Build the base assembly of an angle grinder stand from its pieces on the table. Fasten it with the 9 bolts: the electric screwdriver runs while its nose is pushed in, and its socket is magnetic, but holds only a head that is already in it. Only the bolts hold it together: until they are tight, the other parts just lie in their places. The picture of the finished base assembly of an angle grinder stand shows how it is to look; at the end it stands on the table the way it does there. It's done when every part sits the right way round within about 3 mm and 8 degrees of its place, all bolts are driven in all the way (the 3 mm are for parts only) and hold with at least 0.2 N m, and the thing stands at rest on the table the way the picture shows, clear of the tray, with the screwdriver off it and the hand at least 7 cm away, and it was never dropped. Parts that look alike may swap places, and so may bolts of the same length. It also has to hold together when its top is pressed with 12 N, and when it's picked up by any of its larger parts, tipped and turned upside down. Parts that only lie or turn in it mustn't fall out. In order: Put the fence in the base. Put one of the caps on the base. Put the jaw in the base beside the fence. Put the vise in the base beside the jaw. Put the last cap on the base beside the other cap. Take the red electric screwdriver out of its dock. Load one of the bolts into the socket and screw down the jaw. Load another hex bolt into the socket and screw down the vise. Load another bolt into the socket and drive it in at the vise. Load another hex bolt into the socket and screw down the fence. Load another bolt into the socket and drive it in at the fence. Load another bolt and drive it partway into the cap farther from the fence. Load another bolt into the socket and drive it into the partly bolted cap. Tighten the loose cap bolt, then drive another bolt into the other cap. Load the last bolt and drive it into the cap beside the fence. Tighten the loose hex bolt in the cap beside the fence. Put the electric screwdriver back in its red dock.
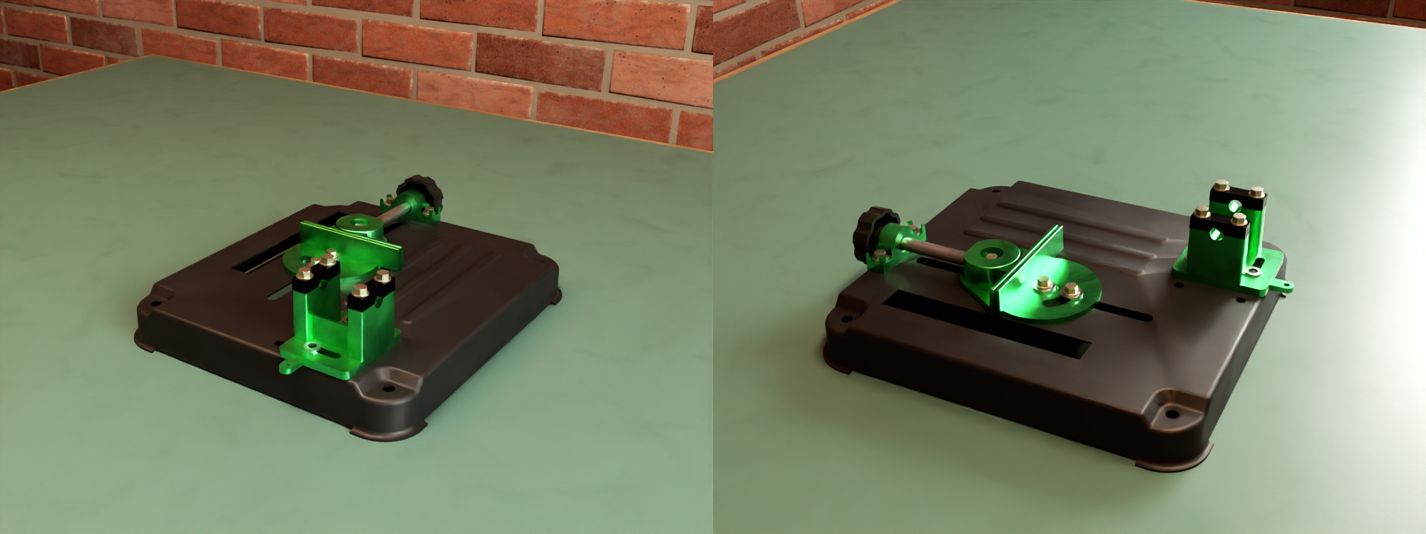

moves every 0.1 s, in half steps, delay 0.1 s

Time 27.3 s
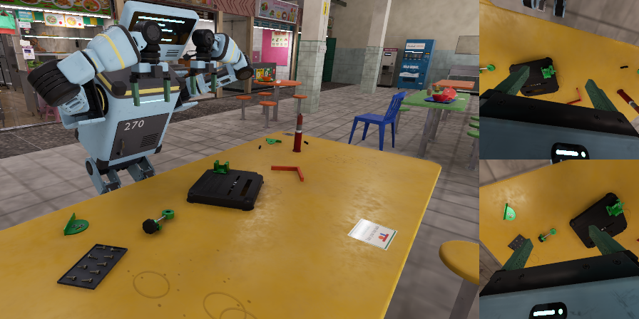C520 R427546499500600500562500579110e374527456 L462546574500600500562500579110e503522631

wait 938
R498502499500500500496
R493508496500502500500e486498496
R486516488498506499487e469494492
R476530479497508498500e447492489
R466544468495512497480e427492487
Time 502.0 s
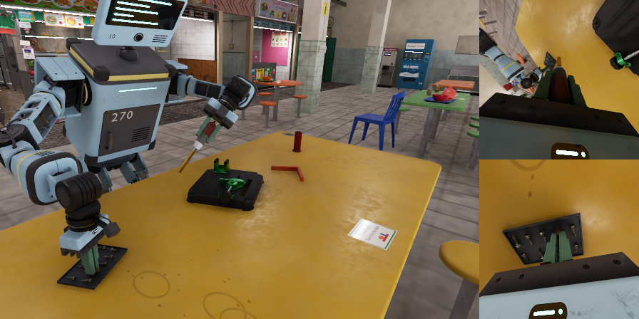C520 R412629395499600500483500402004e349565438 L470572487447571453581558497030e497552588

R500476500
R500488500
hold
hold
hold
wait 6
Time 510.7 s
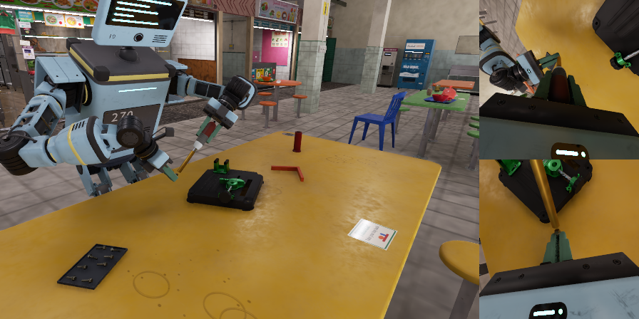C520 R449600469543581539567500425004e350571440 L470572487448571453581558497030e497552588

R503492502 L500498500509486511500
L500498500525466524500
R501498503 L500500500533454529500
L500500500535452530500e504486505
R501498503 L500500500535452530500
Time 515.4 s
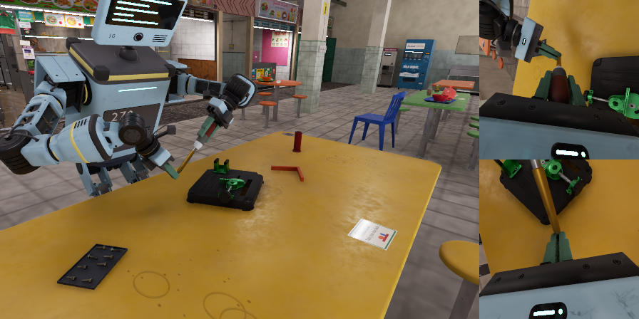C520 R450599469543581539566500425004e351571440 L469572487447571453542570558030e497550588

L501500498465546470500
R502498501 L502500501463546468500
L502500501463546468500e500504500
L503498499467544471500
L501498498479526481500
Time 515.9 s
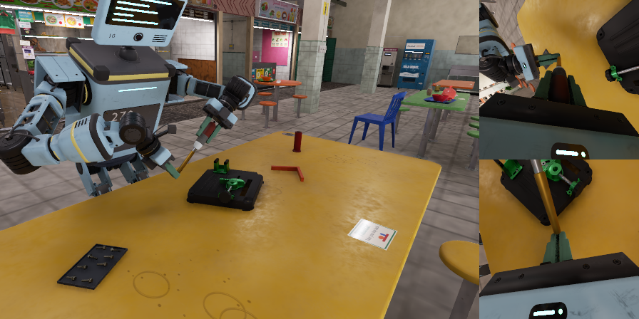C520 R450599470543581539566500425004e352571440 L470572487447571453578563507030e496552588

R500500500
L500500500498500499500
hold
hold
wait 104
R500500500500500500514
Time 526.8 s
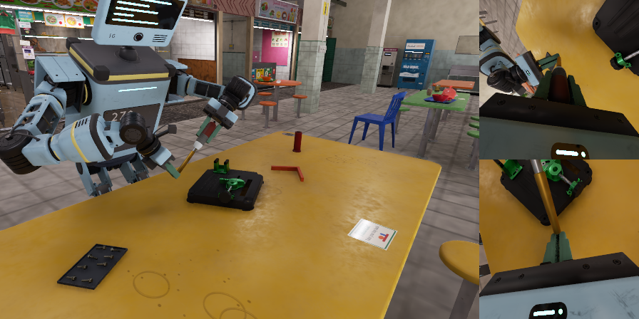C520 R450599470543581539566500425004e352571440 L470572487447571453581558497030e496552588

R500500500500500500503
hold
hold
R499500502500500500506
hold
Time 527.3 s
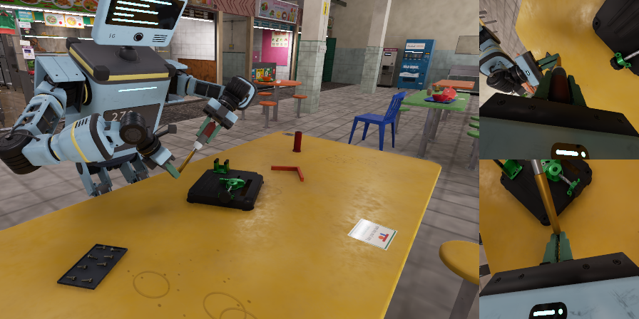C520 R451599470543581539566500425006e352571440 L469572487447571453581558497030e496552588

R498502499500500500503
R498500496
R498496496
R494490491
R488488485499502502500
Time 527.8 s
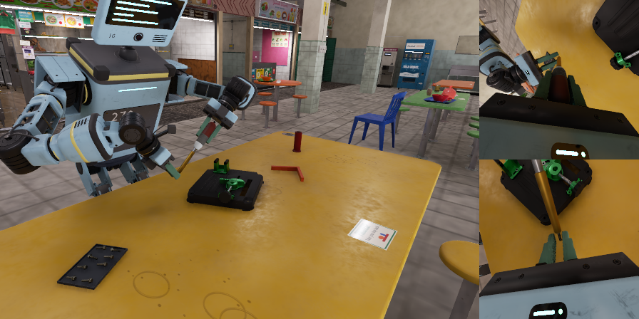C520 R450598469543581539567500425014e351570440 L470572487448571453581558497030e496552588

R482492473498506506500 L502498501502500501500
R476498457498512511503 L505498503504498501500
R468510440496520514500 L512498508512492496500
R460522426493526517500 L523500513522484493500
R457532416493528522495 L534502520531476489500
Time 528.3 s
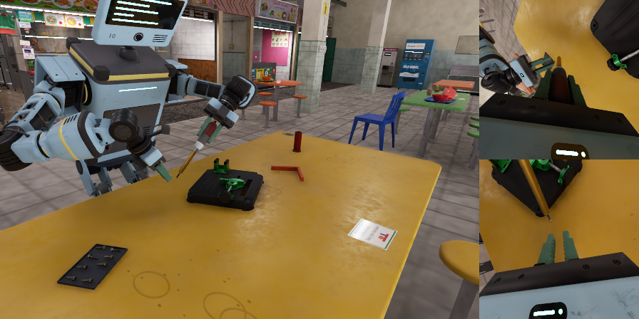C520 R443599458540586531557503418017e345567438 L472572488451575456582557505030e497549587

R456536411493530524500 L542504528538470487500
R455536412492530526500 L548502532543466483500
R454536417491530525500 L550502533542462480500
R454536417492532523500 L551500532539458478500e493446486
R451538415492532523500 L551500532538458475500
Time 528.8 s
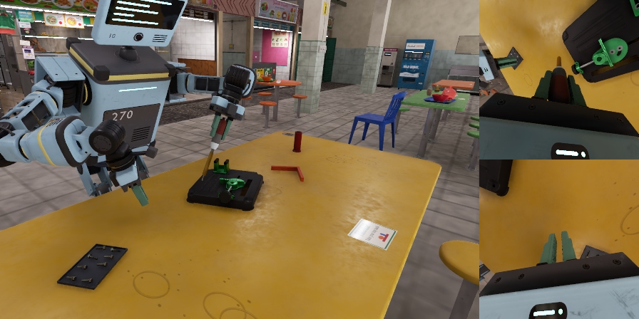C520 R431608434526595515530507405012e341564437 L484574496475594476580534549030e496536585

R451536415491530525500 L548500529533462476500
R453536416491530525503 L538512525528468480500
R459532420491528521500 L529512517520476484500
R462536427494526520500 L518514512512484489500
R469534441493522517496 L509516508507490493500
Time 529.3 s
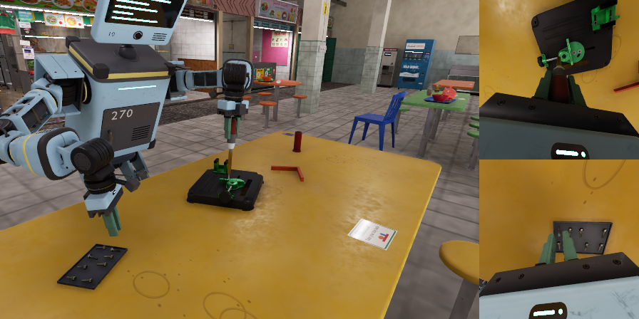C520 R420617413509600504503504400015e342563437 L494575503497600497565505576030e494530581

R478530457494514513500 L502514504
R485524476496508507500 L500510500
R492516490498504503500 L500504500
R497512498 L499502502
L500502500
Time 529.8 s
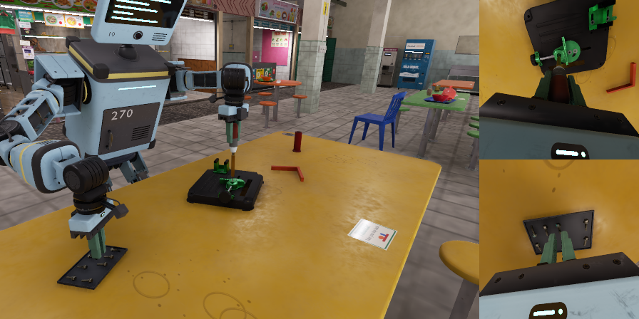C520 R414625402499600500490500401011e347564438 L495579504500600500562500579030e494532581

R500504500
L500500500
R498502499
hold
hold
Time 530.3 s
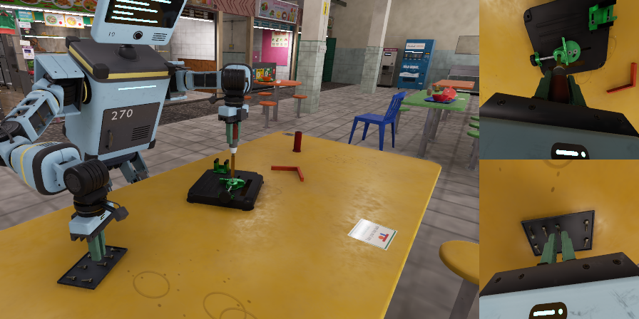C520 R414626402499600500490500400011e346564438 L495579504500600500562500579030e494532581

R500500500
hold
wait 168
R500504500 L499500502
R500508500 L497502501
R500514500500502500500 L498504499
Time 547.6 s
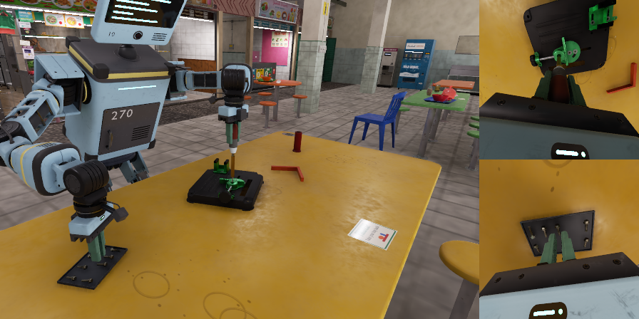C520 R414627402499600500490500400011e347564438 L495580504500600500562500579030e494532581

R500516500 L498506499
R499518502 L500506500
R499516502 L499506502
R500514500 L499504502
R500512500 L498502499
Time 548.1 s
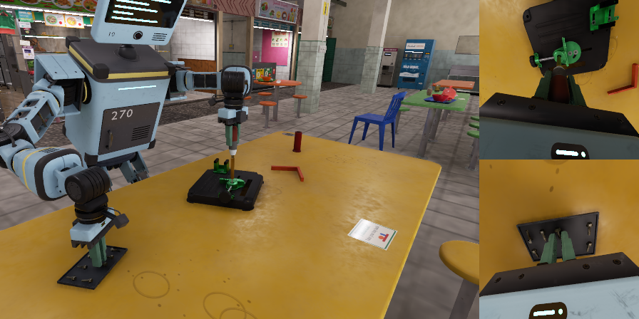C520 R414631402499600500489500401011e347566439 L495582504500600500562500579030e494533581

R500510500 L499502497
L500502500
R500502500 L502502501
L502504501
hold
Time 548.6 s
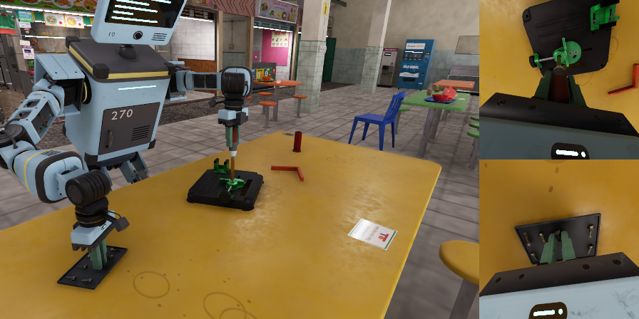C520 R414633402499600500489500401011e348567439 L495583504500600500562500579030e494534581

hold
L498500499
hold
hold
L500498500
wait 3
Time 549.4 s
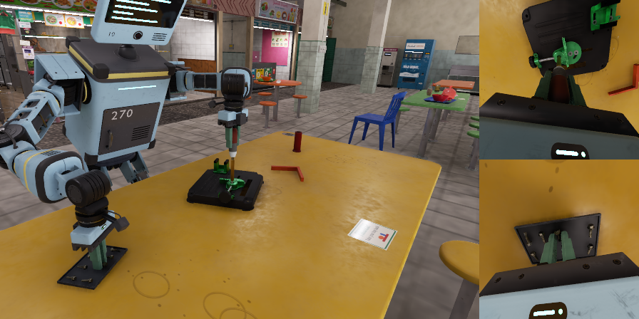C520 R414633402499600500489500401011e347567439 L495583504500600500562500579030e494534581

hold
hold
hold
R500500500500500500497
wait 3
R500500500500500500495 L500500500
hold
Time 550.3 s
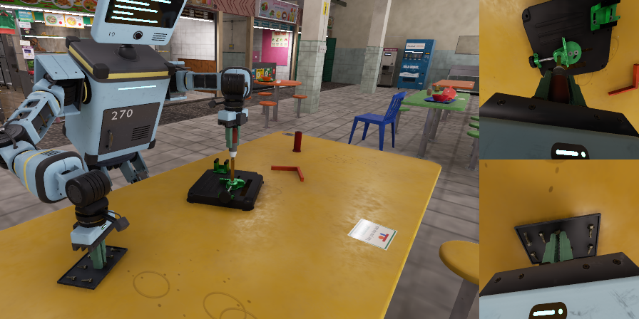C520 R414633402499600500489500401004e348567439 L495583504500600500562500579030e494534581

L500502500
hold
R500498500 L500502500
R500494500 L500504500
R500482500 L500506500
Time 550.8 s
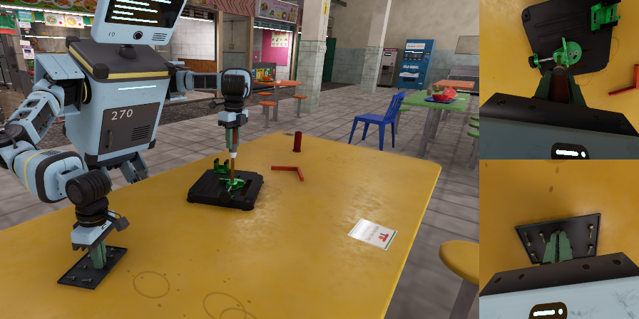C520 R414632402499600500489500401004e347566439 L495584504500600500562500579030e494535581

R502466501 L499504502
R502462501 L499504502
R500468500 L500504500
R498478499 L500504500
hold
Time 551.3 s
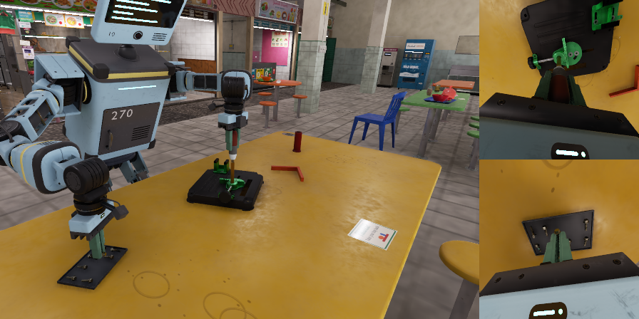C520 R414624402499600500489500401004e346563438 L495586504500600500562500579030e495535581

hold
hold
L500500500
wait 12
R504498505501500498500
R507496512502496497500 L501500503
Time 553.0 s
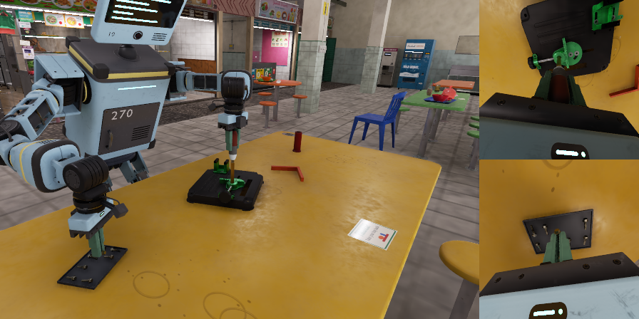C520 R414624403499600500489500401004e346563438 L495586504500600500562500579030e495535581

R514494526503490492500
R524490543503484488500 L501502503
R532482560504478483500
R541476575507472478500 L498502503
R546472586509470475500 L496502502
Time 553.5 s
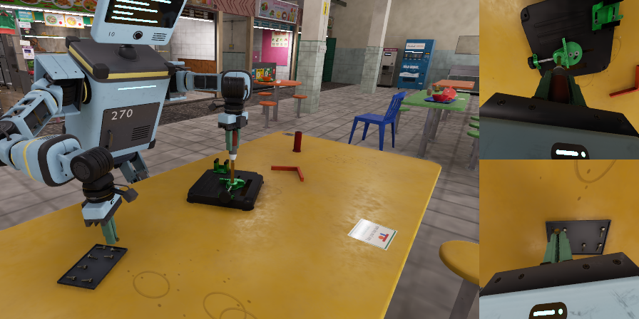C520 R422620416512599505507504400004e342564438 L495586504500600499562501579030e495536582

R548470587509468475500 L496500499
R548470587509468475500 L498500496
R548472587509468475500 L499500494
R548472590509468475500 L501500496
R546472593508468474500 L502500497
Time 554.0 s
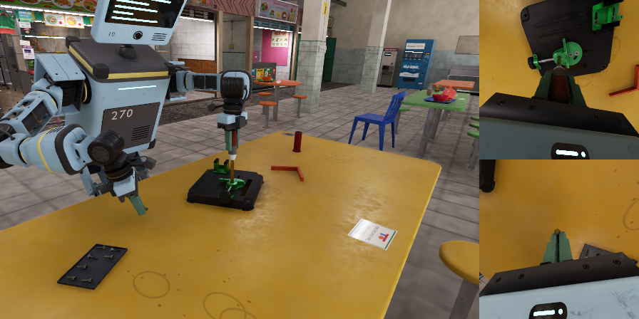C520 R435612441531593520538506408004e341567439 L495586503500600500562499579030e494535580

R545472592508468474500 L503500499
R544472589508468477500 L503500502
R538476580507472478500
R532478564507478483500 L501500503
R523482544506484487500
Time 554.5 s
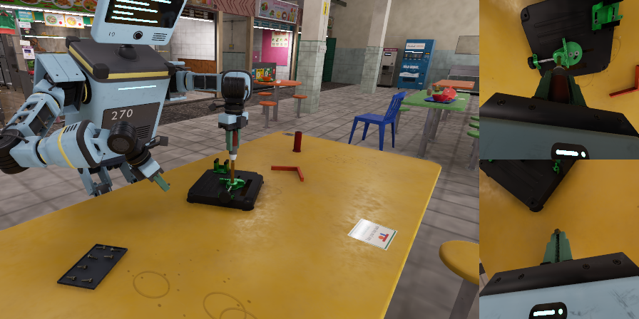C520 R445605464542583536563501422004e346571440 L495586504500600500562501579030e495536581

R514488526503490492500 L497500501
R507492514501494496500
R506494506
R503496502
R502498501
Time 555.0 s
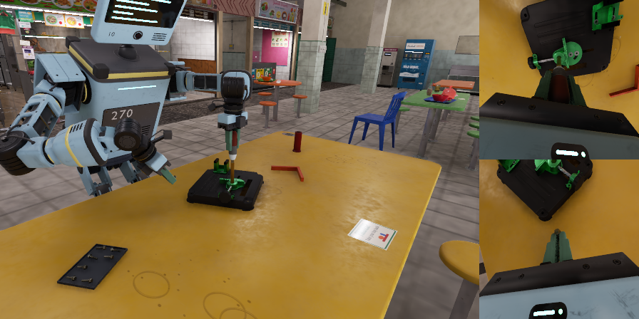C520 R448603468544581539567500426004e348572441 L495586504500600499562500579030e495536581

R502498501
R503498499
R503498499
R502498501
hold
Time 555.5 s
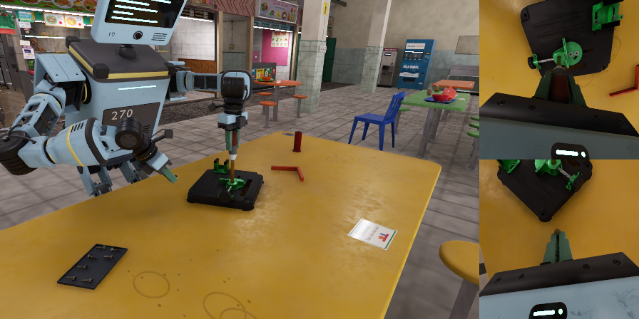C520 R449602468544581539567500426004e349572441 L495586504500600499562500579030e495536581

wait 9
L500502500
hold
R502500501 L499506502
L497508501
L498512499
hold
hold
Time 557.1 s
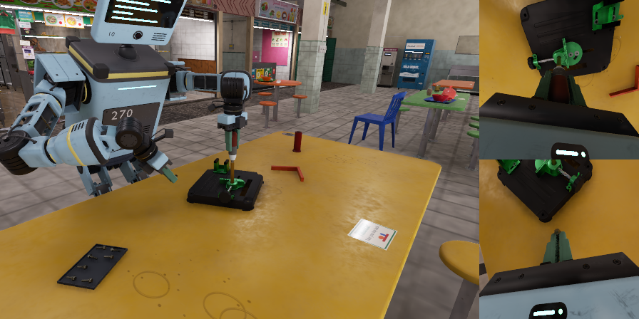C520 R449602468544581539567500426004e349572441 L495587504501600500562500579030e494536581

L500508500
hold
hold
hold
L500504500
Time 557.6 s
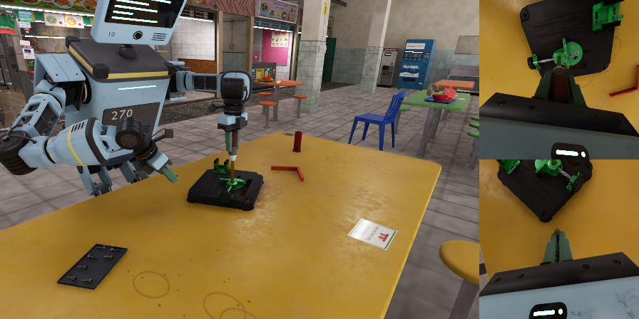C520 R449602468544581539567500426004e349572441 L495587504500600500562500579030e494536581

L501502498
L500500500
L500500500
L500500500
hold
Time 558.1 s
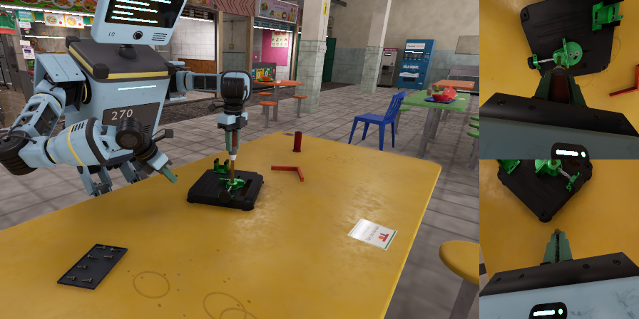C520 R449602468544581539567500426004e349572441 L495586504500600500562500579030e494536581

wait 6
L500502500
L500504500
L500508500
R500500500 L500512500
L501514498
hold
L500510500
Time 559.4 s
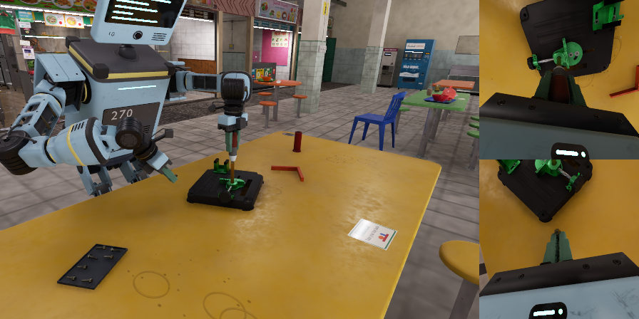C520 R449602468544581539567500426004e349572441 L495587504500600500562500579030e494536581

hold
L500510500
L500512500
hold
hold
